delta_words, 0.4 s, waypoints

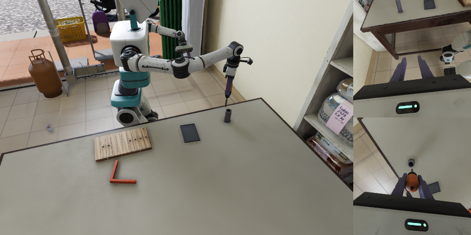R 290 761 1093, 0 100 1, -34 1 -94, 37. L 78 880 1607, 23 70 -68, -95 0 -31, 40. Base. Camera 1761, -1 66 75, 100 2 0

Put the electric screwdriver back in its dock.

R right 16 up 2 near 13 cw 5 close 10 L right 0 tipaway 0 B500500500
